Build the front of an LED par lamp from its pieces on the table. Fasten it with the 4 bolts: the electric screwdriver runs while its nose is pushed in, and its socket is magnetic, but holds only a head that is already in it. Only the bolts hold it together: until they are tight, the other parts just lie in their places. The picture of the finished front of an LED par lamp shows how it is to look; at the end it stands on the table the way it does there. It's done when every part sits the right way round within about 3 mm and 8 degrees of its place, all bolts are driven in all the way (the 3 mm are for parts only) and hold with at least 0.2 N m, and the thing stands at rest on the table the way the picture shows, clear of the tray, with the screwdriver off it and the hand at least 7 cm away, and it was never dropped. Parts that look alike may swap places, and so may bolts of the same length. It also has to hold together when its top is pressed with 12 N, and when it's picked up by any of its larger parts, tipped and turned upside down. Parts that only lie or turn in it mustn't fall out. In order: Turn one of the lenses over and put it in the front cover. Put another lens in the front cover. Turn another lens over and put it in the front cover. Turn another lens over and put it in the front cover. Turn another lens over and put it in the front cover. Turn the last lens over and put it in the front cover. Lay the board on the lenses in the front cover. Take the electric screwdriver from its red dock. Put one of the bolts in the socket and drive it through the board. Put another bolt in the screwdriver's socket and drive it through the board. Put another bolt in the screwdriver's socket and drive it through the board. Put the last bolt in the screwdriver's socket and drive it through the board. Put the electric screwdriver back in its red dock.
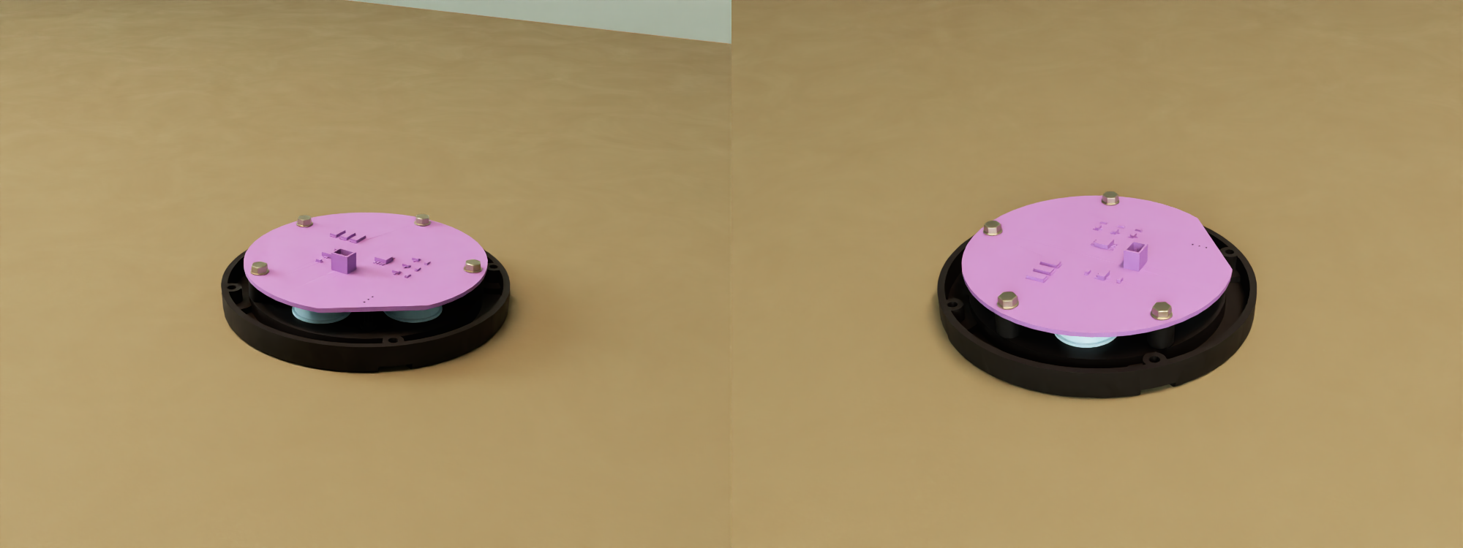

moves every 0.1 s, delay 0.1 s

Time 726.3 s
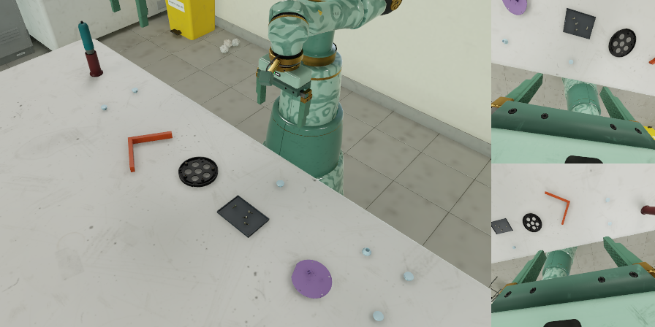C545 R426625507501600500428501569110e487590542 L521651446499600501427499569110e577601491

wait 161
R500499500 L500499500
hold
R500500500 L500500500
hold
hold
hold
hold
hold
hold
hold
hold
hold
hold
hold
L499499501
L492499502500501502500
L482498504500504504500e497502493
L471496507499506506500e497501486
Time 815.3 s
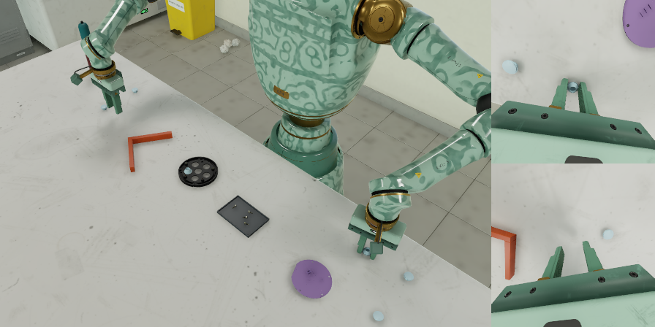C545 R394708522501600499429501571036e423637588 L573716394499600501414499552021e630631426

R479501520500511500500
R476501522500513500504
R480500519500511501500
R487500512500507501500
R494500506 L500500500
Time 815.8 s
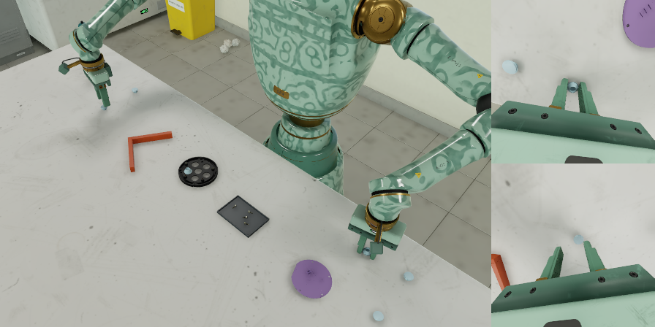C545 R384708532501600499445501583040e424636591 L573716395499600501414499552021e630631426

R498500502501501500500
hold
R501499500500500500500
hold
hold
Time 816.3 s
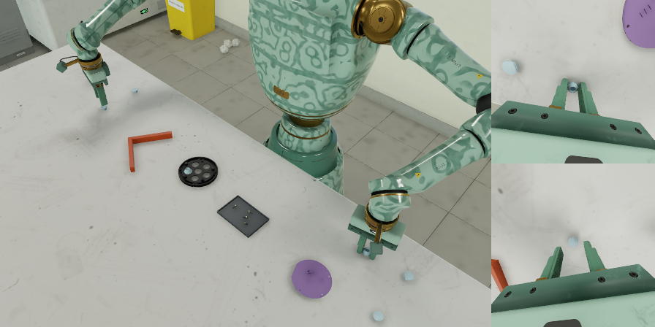C545 R383708533501600500446501584040e424635591 L573716394499600501414499552021e630631426

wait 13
L500499500
L500497500
L500494500
L500489501
L500485501
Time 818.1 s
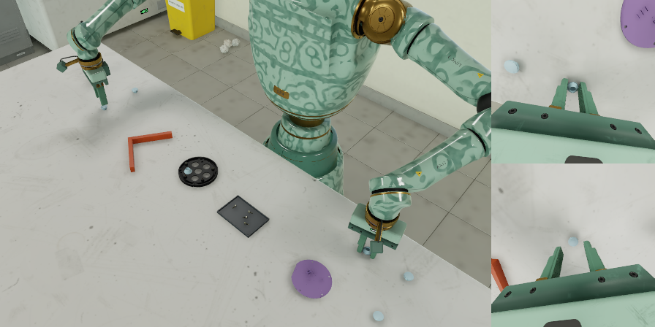C545 R383708533501600500446501584040e424635591 L573714394499600501414499552021e631630426

L498482502500501500500
L494481503500503500500
L487484507500506500500
L478489512500509500500
L468493518500512500500
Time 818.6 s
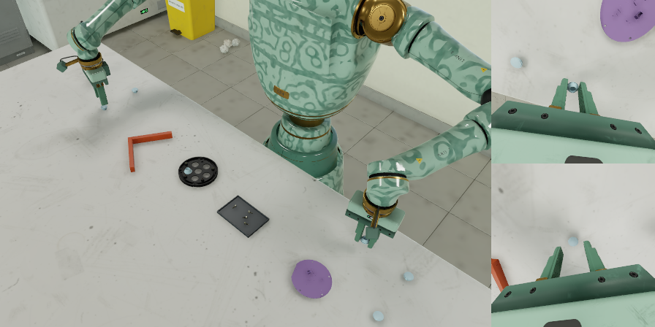C545 R383708533501600500446501584040e424635591 L567706398499600501419499559021e630629426

L461497521500515500500
L458499523500517500500
L456500524500518500500
L455500525500518500500
L455500525500518500500
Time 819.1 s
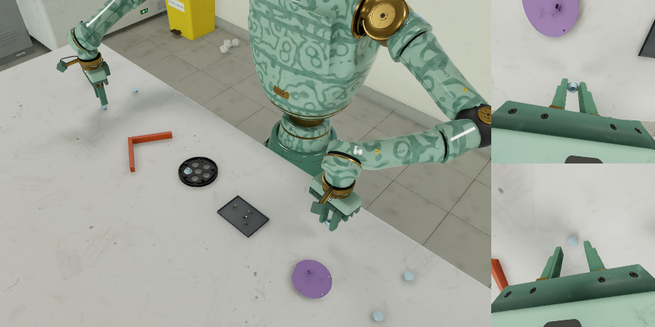C545 R383708533501600500446500584040e424635591 L545705410500600501441499581021e616643421

L456500524500518500500
L456500524500518500500
L456500525500518500500
L455500525500518500500
L455500524500518501500
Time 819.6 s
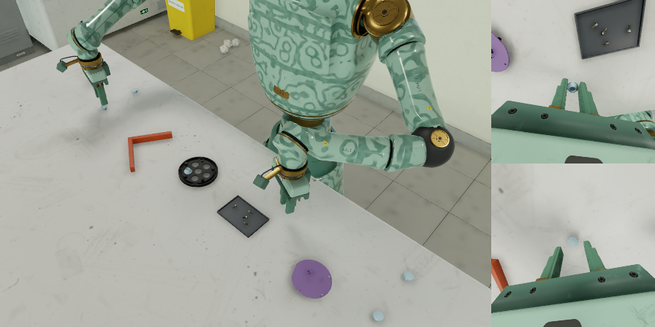C545 R383708533501600500446500584040e424635591 L522705423500600501471499596021e593653419

L456500524500518501500
L456500524500518500500
L456500525500518500500
L456500525500518501500
L456499525500518501500
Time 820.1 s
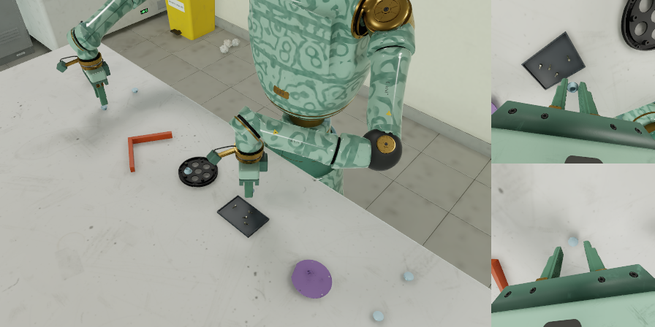C545 R383708533501600500446500584040e423635591 L498705436500600501504499600021e568657423

L456499524500518501500
L456499524500518501500
L456499524500518501500e457502524
L458500523500517501500
L464504519500515501500
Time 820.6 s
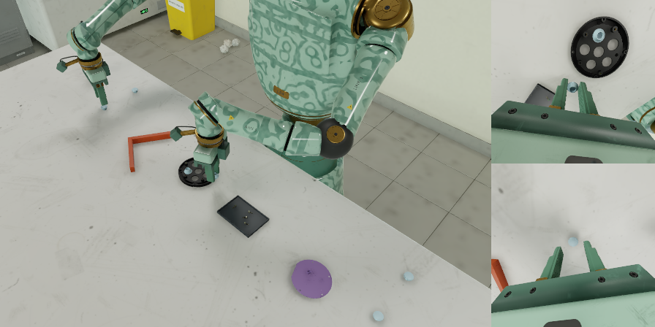C545 R383708533501600500446501584040e424635591 L475705449501600501537499593021e545657434

L471507515500512501500
L481510510500508501500
L489510506499504501500
L496509503
L499506501500500501500
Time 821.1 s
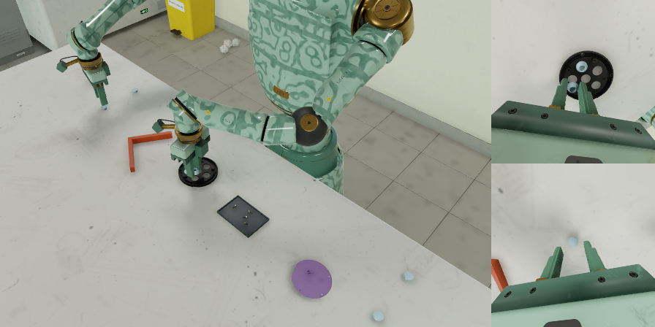C545 R383708533501600500446501584040e424635591 L466710454500600501549499587021e536658442

hold
hold
hold
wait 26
L500501500
L500503500
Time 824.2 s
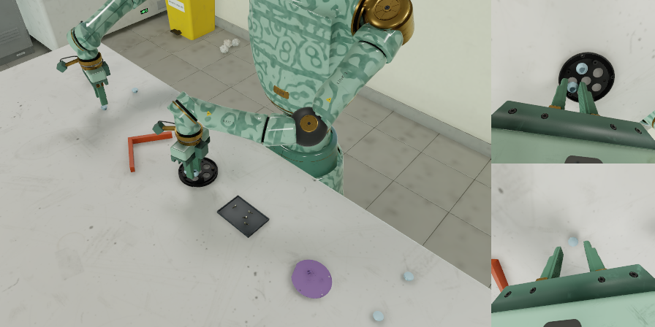C545 R383708533501600500446501584040e424635591 L465711454500600501549499587021e536658442

L500505500
L500507500
L500507500
L500505500
hold
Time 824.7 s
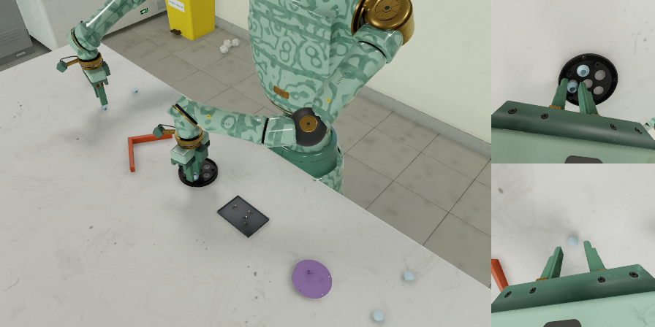C545 R383708533501600500446501584040e424635591 L465714454500600501549499587021e536659443

hold
hold
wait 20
L500501501500500500503
hold
L500501500
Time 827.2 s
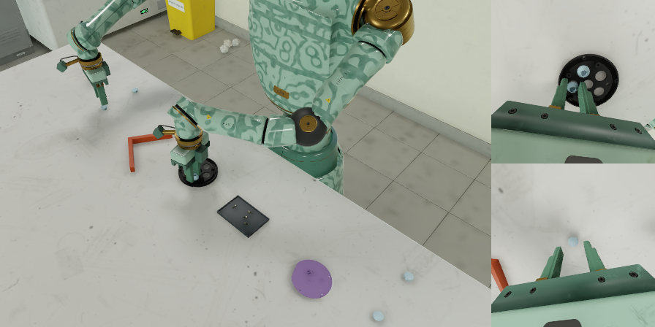C545 R383708533501600500446501584040e424635591 L465714454500600500549500587024e536659444

L500498500
L500495500501500500497
L500493500
L501493500500500500497
L503495499500500500497
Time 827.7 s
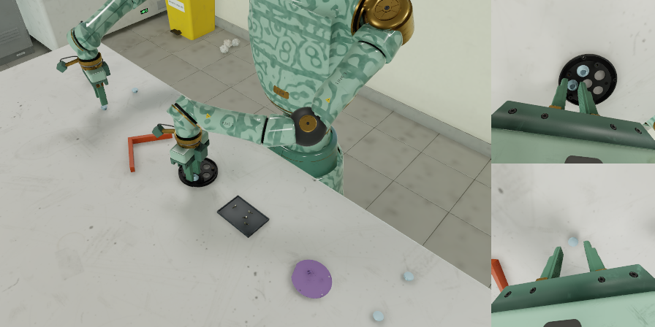C545 R383708533501600500446501584040e424635591 L465712454500600501549499587020e536659443

L503497499500500500497
L502498499500500500497
hold
hold
L500500500500500500497
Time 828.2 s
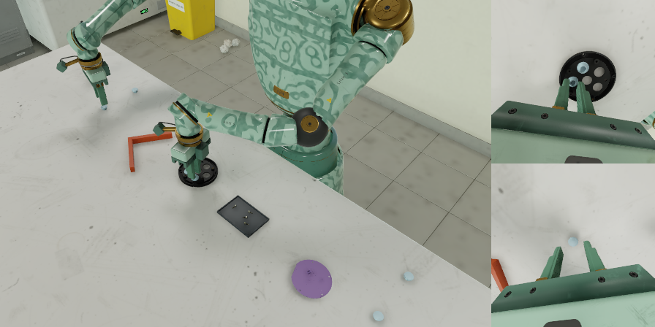C545 R383708533501600500446501584040e424635591 L466711453500600501549499587015e537658442

hold
L500500500500500500497
hold
L501499500500500500497
hold
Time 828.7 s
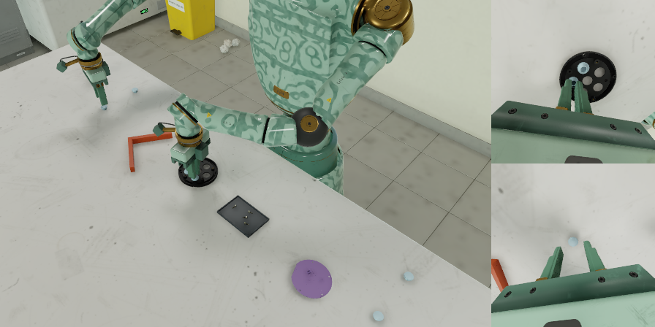C545 R383708533501600500446501584040e424635591 L466711453500600501549499587000e537658442

L501500500
L500501500
L500502500
L500502501
L501502501
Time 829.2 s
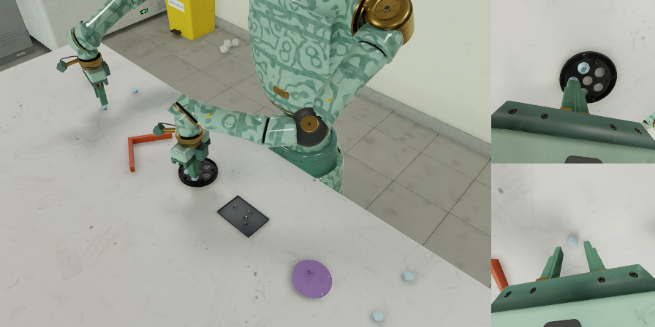C545 R383708533501600500446501584040e424635591 L466712453500600501549499587000e537659442

L501502501
L501503501
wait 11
L501502501
L501500501
hold
L502500500
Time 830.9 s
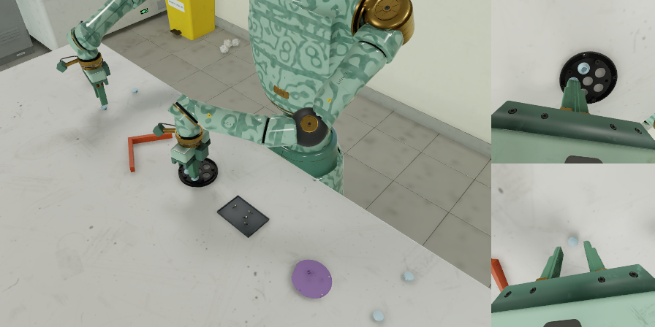C545 R383708533501600500446501584040e424635591 L466712453500600501549499587000e537659442

L503501500
L503501501
L502501503
L500501504
L498501503
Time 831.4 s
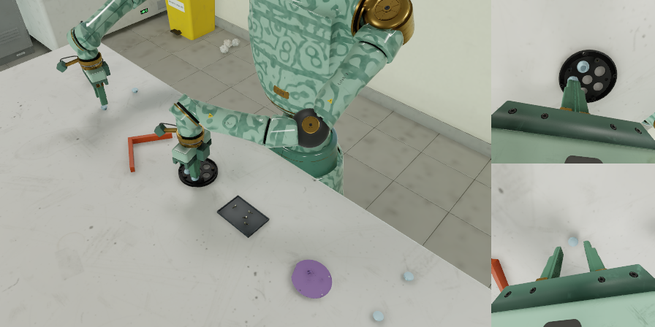C545 R383708533501600500446501584040e424635591 L467712454500600501549499587000e537659442

L497501501
L496501500
L497501498
L499501497
L501501497
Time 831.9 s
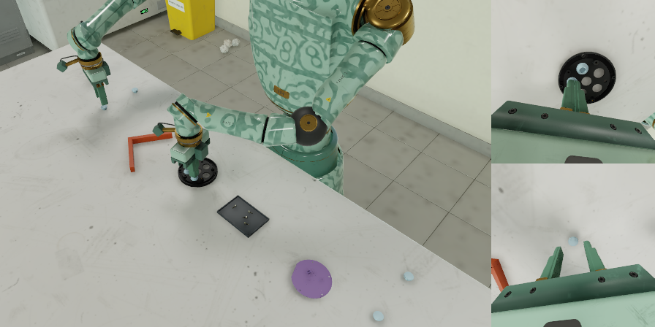C545 R383708533501600500446501584040e424635591 L465712454500600501549499587000e536658443

L503501497
L504501498
L504501500
L503501502
L502501503
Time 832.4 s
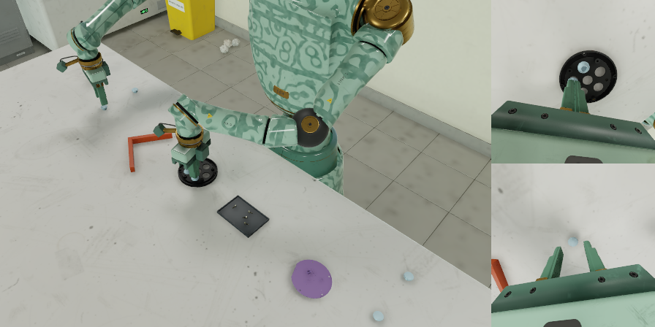C545 R383708533501600500446501584040e424635591 L466712453500600501549499587000e537659442

L500501502
L499501502
L498501501
L498501500
L499501499
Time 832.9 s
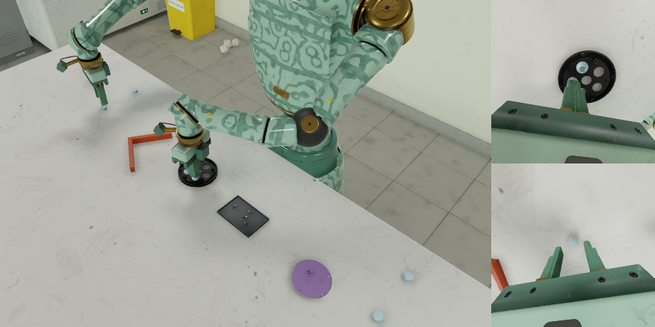C545 R383708533501600500446501584040e424635591 L466712454500600501549499587000e536659443

L500501498
hold
L502501498
L502501499
hold
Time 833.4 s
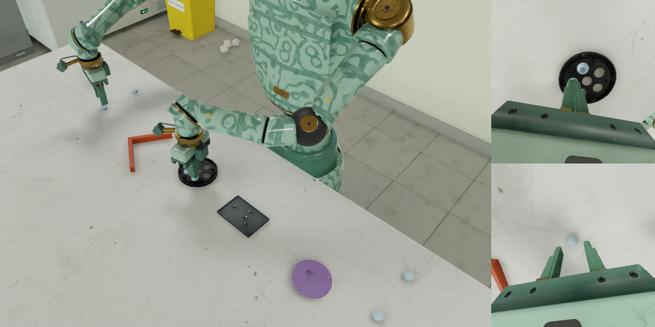C545 R383708533501600500446501584040e424635591 L466712454500600502549499587000e537659442

hold
L500502500
hold
R500500500
hold
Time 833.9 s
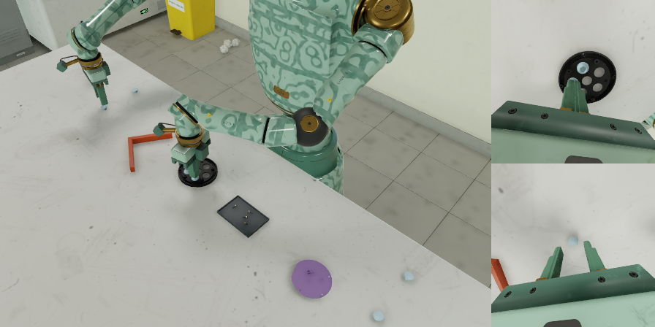C545 R383708533501600500446501584040e424635591 L466712454500600501549499587000e537659442

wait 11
L501500500
hold
L501500501
L501501500
L502501498
